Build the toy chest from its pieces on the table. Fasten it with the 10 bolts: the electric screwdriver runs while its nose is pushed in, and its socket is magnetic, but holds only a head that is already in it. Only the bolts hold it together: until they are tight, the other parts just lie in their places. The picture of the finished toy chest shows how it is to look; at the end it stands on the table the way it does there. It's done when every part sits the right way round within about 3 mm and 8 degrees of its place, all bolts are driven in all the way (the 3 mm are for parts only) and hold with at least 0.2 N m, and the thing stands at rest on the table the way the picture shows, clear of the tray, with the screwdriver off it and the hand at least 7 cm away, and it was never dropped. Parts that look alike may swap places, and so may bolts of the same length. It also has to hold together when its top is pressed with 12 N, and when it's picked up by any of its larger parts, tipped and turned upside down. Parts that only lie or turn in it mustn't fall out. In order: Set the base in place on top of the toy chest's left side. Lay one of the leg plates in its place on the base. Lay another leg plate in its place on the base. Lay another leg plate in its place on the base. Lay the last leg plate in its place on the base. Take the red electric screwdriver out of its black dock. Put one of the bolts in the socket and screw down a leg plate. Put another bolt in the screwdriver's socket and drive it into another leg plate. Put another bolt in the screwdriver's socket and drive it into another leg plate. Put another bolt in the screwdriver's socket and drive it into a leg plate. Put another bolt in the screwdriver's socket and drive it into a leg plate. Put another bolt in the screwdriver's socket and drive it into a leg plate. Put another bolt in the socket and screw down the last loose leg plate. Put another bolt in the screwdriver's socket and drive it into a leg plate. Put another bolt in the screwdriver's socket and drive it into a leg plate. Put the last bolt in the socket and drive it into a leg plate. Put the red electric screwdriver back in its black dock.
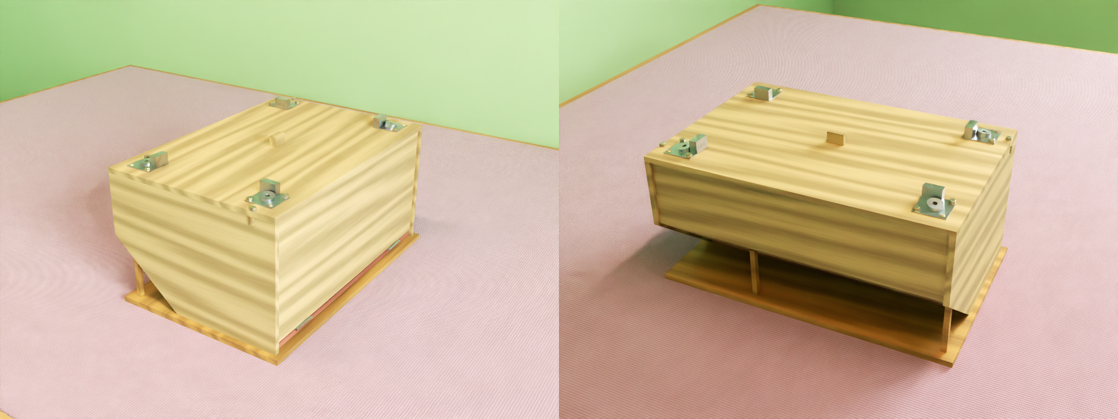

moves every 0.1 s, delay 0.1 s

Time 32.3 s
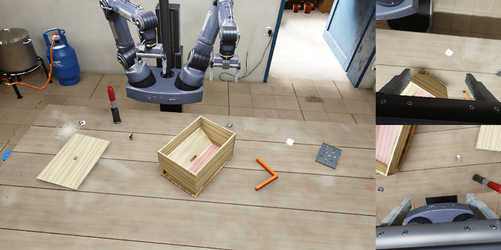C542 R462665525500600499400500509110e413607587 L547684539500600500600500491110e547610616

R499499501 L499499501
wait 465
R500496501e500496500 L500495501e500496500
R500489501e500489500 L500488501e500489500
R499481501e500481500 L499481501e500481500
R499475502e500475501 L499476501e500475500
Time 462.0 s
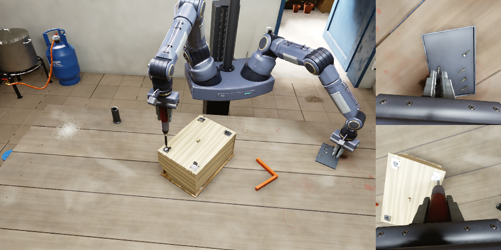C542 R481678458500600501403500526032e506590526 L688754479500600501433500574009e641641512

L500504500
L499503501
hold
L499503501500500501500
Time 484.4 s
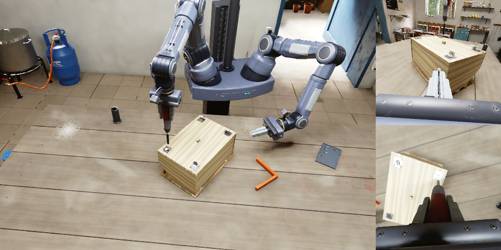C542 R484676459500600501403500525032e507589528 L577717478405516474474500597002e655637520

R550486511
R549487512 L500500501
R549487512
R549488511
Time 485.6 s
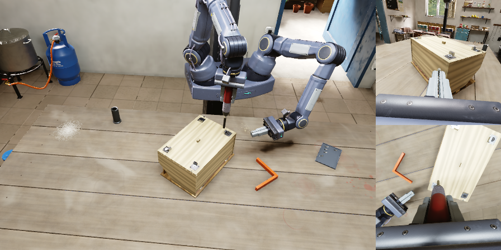C542 R546664472500600501403500526032e526582544 L577717478405516474474500597002e655637520

R550500511e527506501
R548500510
R543501510
R535503509
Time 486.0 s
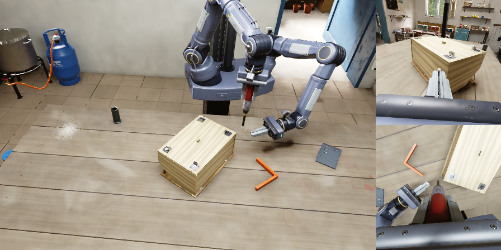C542 R567665476500600501403500526032e537584544 L577717478405516474474500597002e655637520

R520506506
R507506502
R500503501
hold
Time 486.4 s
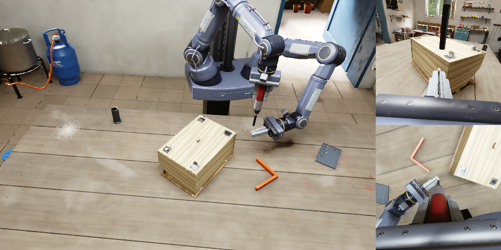C542 R577667478500600501403500526032e542586544 L577717478405516474474500597002e655637520

hold
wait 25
R499499501
R499502501
R499506501
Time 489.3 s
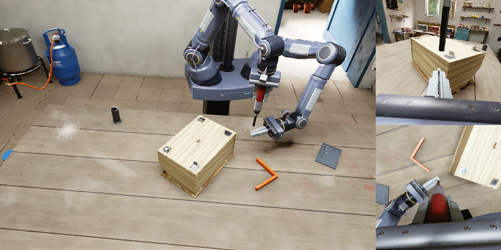C542 R577668478500600501403500526032e542586544 L577717478405516474474500597002e655637520

R500511501
R500515501
R499514501
R498509501
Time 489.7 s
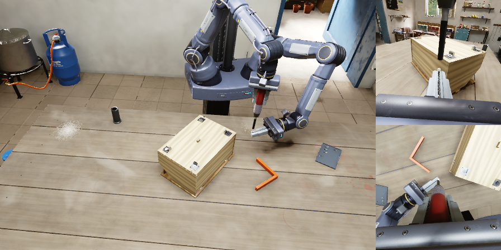C542 R577673478500600501403500526032e543587543 L577717478405516474474500597002e655637520

R499504501
R499502501
R499501501
hold
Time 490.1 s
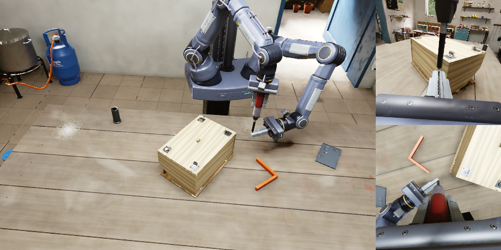C542 R577676478500600501403500525032e544587542 L577717478405516474474500597002e655637520

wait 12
R499499501
R500500501
R500501501
R499502501
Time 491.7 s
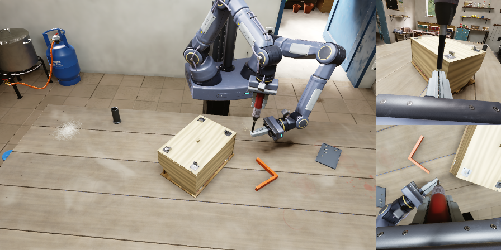C542 R577677478500600501403500525032e544587542 L577717478405516474474500597002e655637520

R499503501
R498505502
R499505502 L499497501
R499505501
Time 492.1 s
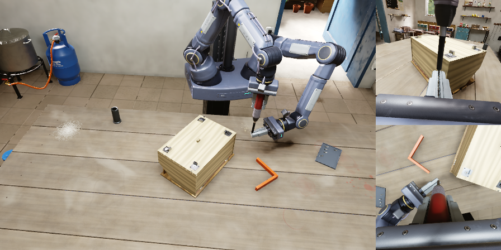C542 R577678478501600501403500525032e544588542 L577718478405517474474499596002e655637519

R499505501500499500500
hold
hold
hold
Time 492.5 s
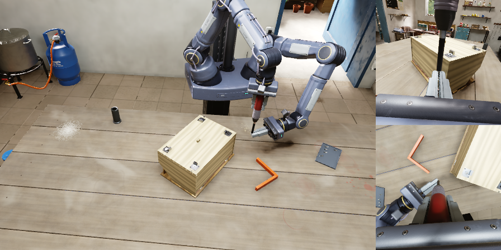C542 R577679478501600501403500525032e545588541 L577718478405517474474499597002e655637519

R500500501
R500499501 L499497501499500501500
R499498501
R499498501 L499498501
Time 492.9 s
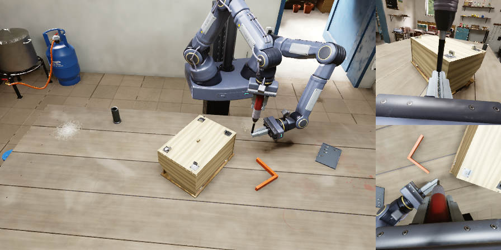C542 R577679478500600501403500524032e545588542 L577718478405517474474500597002e655637520

R499498501
hold
hold
hold
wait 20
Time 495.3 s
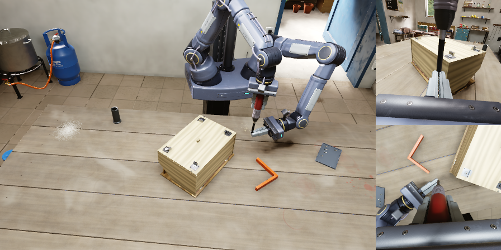C542 R577678478500600501403500525032e544588542 L577717478405516474474500597002e655637520

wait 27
L499499501500500500514
L499499501500500500512
hold
hold
hold
hold
R499497501 L501500501
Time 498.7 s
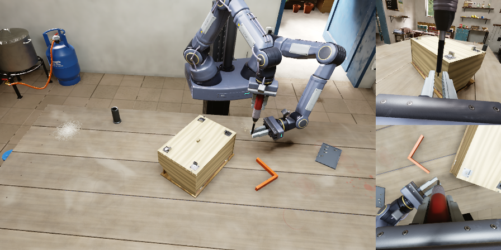C542 R577678478500600501403500525032e544588542 L577717478405516474474500597014e655637520

R499492501 L506501503
R495487499 L513501504
R484485491 L521502507
R472487482e491499492 L525502507
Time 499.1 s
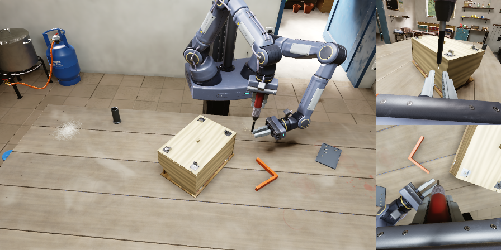C542 R576675478500600501403500524032e543587542 L581718479405516474474500597014e657637520

R462489475 L524504505500500497500
R457491472 L521505502501501493500
R454492471 L528509502502501486500
R455493472 L539512502502501481503
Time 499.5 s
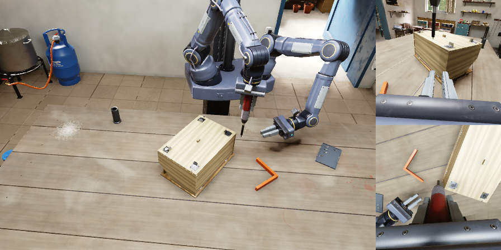C542 R560671466501600501403500525032e538587537 L591720481406523475475500597014e660635523

R455494471 L549515503503501477500
R457496471 L553516503503502476500e488476505
R455497470 L555516503503502475500
R456499472 L554515503503502475495
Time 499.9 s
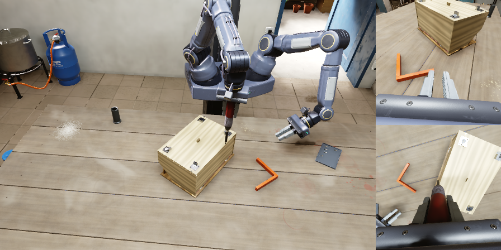C542 R542670454500600501403500525032e531590529 L612727482418553478477505597017e657625526

R455500472 L555515503504502475500
R454501471 L557516504504503475494
R455502470 L556516503504503475500
R457502471499500500500 L556515502504503475500
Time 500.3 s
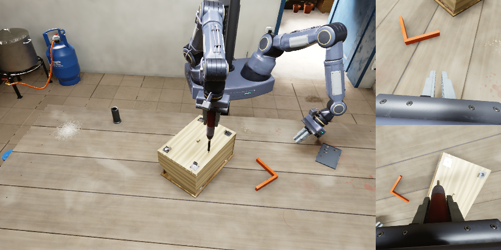C542 R523670441500600501403500525032e525595519 L636733483441579484483506598011e652619527

R461503475 L558515503505504475500
R469504480 L558515504505504475500e480508485
R481506488 L557514504505504475503
R490507495 L556513504505503476500
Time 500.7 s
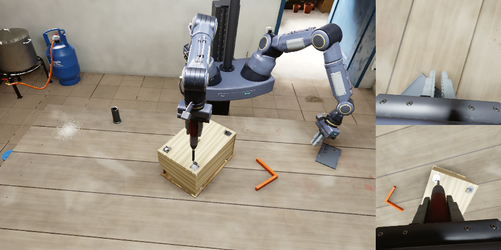C542 R508672430500600501403500525032e518604508 L661739484472596493490505599011e646619523

R497507499 L548512504505503480500
R500507501 L537512504504502484500
R500504501 L520513503502501490503
L507512502501501496496
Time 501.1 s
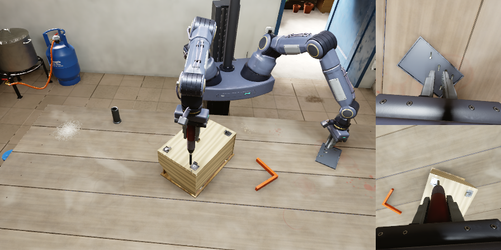C542 R507676429500600501403500525032e517607506 L679744485498600500494500600014e640625518

L501507501
L500502501
hold
hold
hold
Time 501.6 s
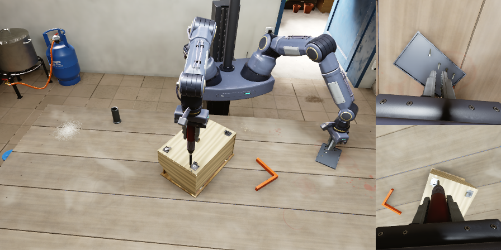C542 R507676429500600501403500525032e517607506 L680747485500600500495500600010e640628516

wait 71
R500499502 L500501501
R500500503e504501498 L500506501
R500500503 L500511501499501499500
R501501503 L500514501499502499500
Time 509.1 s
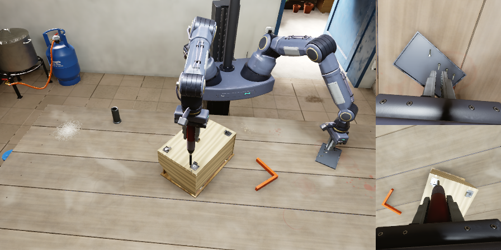C542 R507677430500600500403500525032e518606506 L680748485500600500495500600010e640629516

R500501502 L500514501
L500510501500501500500
R499500501 L500506501
R500500500 L500505501
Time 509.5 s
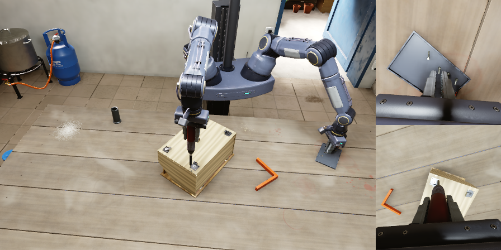C542 R507678430500600501403500525032e518606506 L680754485500600500497500600010e642632515

L500503501
R501499501 L500501501
R501498502
R501498503
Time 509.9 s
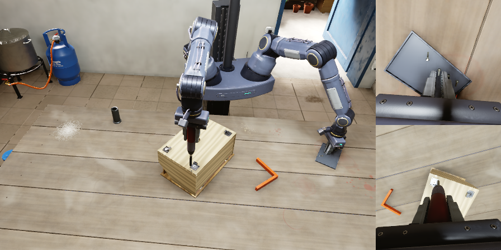C542 R507678430500600501403500525032e518607506 L680755486500600500497500600010e642634514

R500498504
R498498503
hold
R498498500
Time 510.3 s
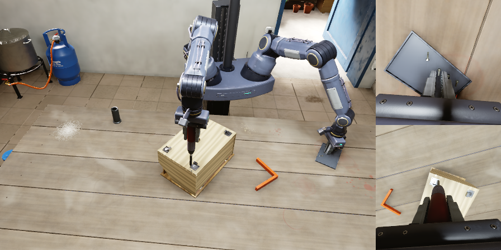C542 R507678430500600500403500525032e518606507 L680755486500600500497500600010e642634514

hold
R500499500
R501499500
R501499501
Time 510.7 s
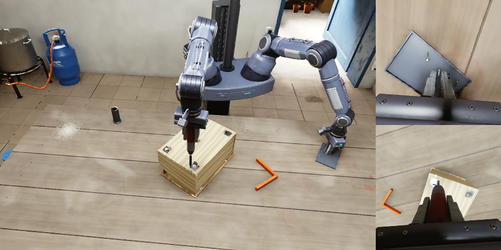C542 R507678430500600501403500525032e518607506 L680755486500600500497500600010e642634514

R500498502
hold
R500498502
hold
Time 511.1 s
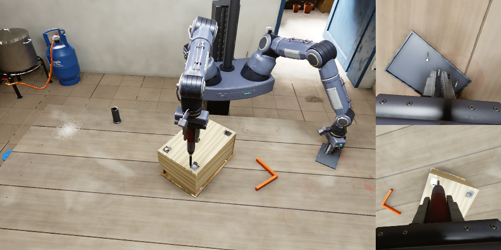C542 R507678430500600500403500525032e518607506 L680755486500600500497500600010e642634514

hold
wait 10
R500499501 L499500501500500500490
R500501501
R500502502
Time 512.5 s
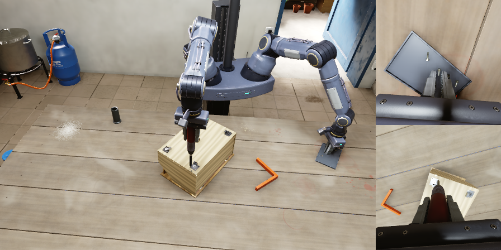C542 R507678430500600501403500525032e518606506 L680755486500600500497500600010e642634514

R500503502
R500502501 L500500500
hold
L500497500
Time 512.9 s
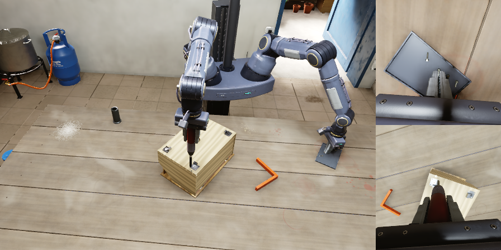C542 R507680430500600500403500525032e518607506 L680755486500600500497500600002e642634514

L500491500
L495483500499500501500
R499501502 L485477500498499505500
L471477499498498511500
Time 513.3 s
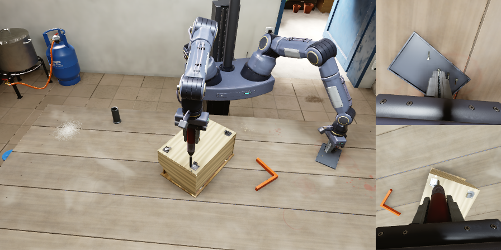C542 R507680430500600501403500525032e518607506 L679752485500600499497501600002e641631515

L456480498497497517500
R500501501 L445483497495497520500
L441484497495496522500e510488511
L441484496495496523500
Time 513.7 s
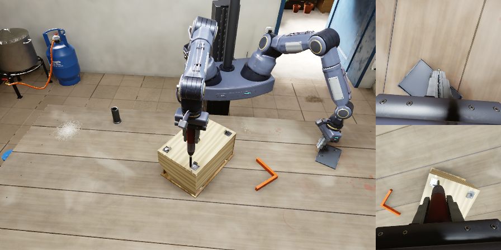C542 R507680430500600500403500525032e518607506 L663744484479598494493505600002e644622520

R499502502 L441484496496497523500
L442483497496497523500
R500502501 L441482497496497523500
R500502501 L441481497496496523500
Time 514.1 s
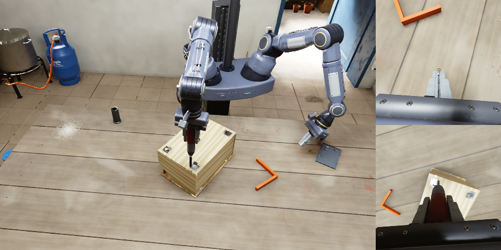C542 R507680430500600500403500525032e518607506 L638737482450586487486507599002e648619524

L442482496496497523500
L444482497497497523500
L443481497497498524500e509516496
L444481497497498523500
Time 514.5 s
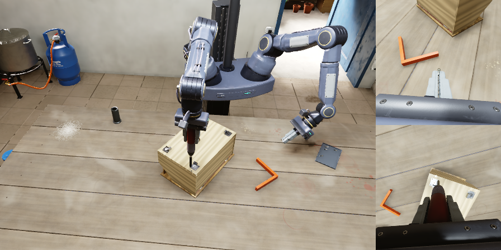C542 R507680430500600500403500525032e518607506 L614730480426564480479507598002e654621526

R500503501 L444481498497498523500
L447481498498498522500
L450482497498498521500
L458485498498499518500
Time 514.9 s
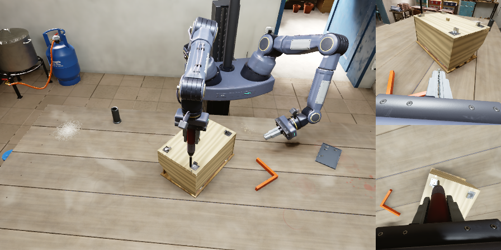C542 R507680430500600500403500525032e518607506 L590722479410536475475503597002e656630523

R500503502 L470489500498499513500
L483493500499500508500
L493496501
L498499501500500501500
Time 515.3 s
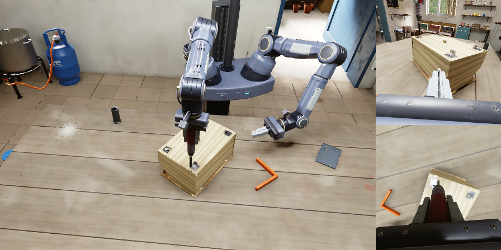C542 R507681430500600500403500525032e518607506 L577717478405517474473500596002e657638521

hold
R500503501
hold
hold
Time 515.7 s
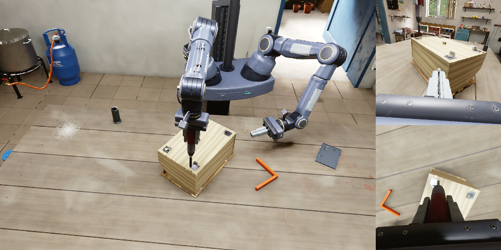C542 R507681430500600500403500525032e518607506 L576717478405516474473499596002e657638520

hold
R500503501 L500499501
hold
R500503502
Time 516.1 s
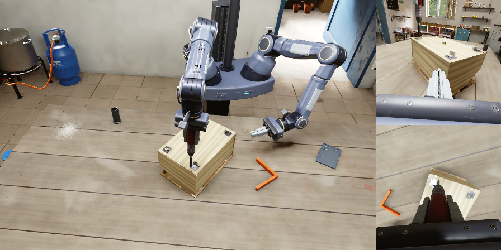C542 R507681430500600500403500525032e518607506 L577717478405516474473499596002e657638520

hold
R500503502
hold
hold
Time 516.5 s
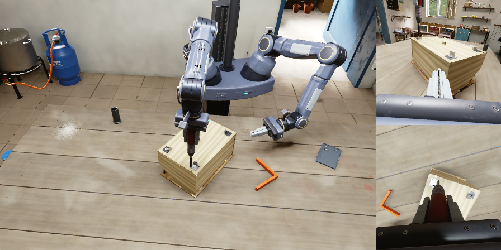C542 R507681430500600500403500525032e518607506 L577717478405516474473499596002e657638520

hold
R500503501
hold
R500504502
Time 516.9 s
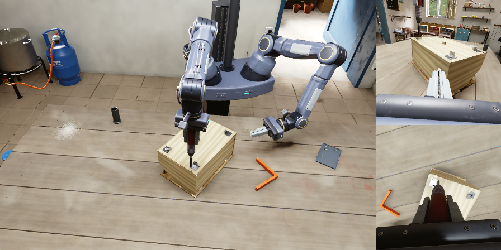C542 R507681430500600500403500525032e518607506 L577717478405516474473499596002e657638520

hold
hold
R500503501
hold
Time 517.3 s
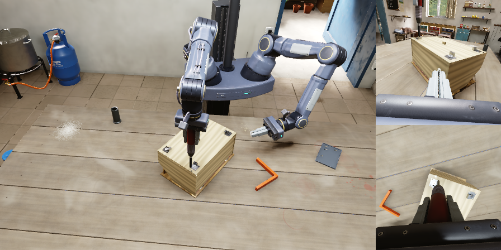C542 R507682430500600500403500525032e518607506 L577717478405516474473499596002e657638520

hold
hold
hold
hold
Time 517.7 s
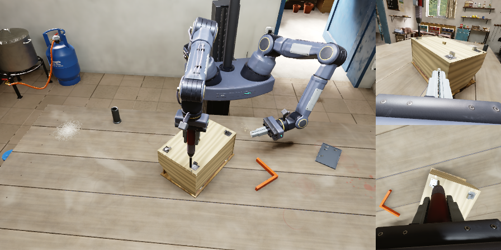C542 R507682430500600500403500525032e518607506 L577717478405516474473499596002e657638520

hold
R499503502
hold
hold
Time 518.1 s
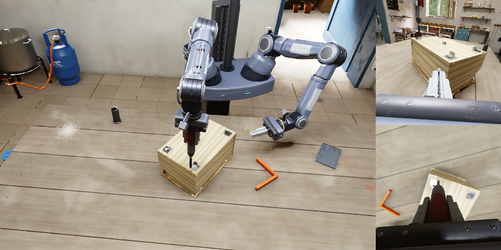C542 R507682430500600500403500524032e518607506 L577717478405516474473499596002e657638520

R500503501
hold
R500502501
R500497502
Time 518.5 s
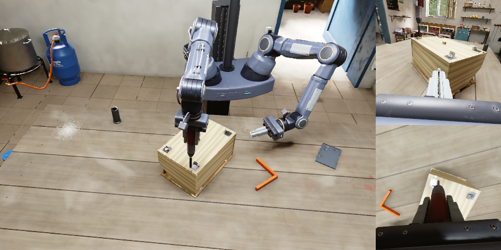C542 R507682430500600500403500525032e518607506 L577717478405516474473499596002e657638520

R500491502
R504484505
R511475509
R523475517
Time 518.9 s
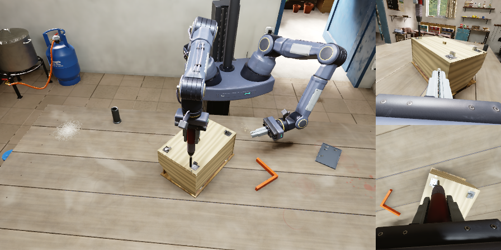C542 R507679430500600501403500525032e518606507 L576717477405516474473499596002e657638520

R533480524
R539484528
R541485529
R541486529
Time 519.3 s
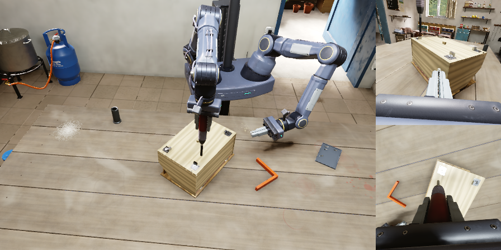C542 R520671439500600500403500525032e523597516 L577717478405516474473499596002e657638520

R541487529e517486523
R541489529
R541491529
R541493529
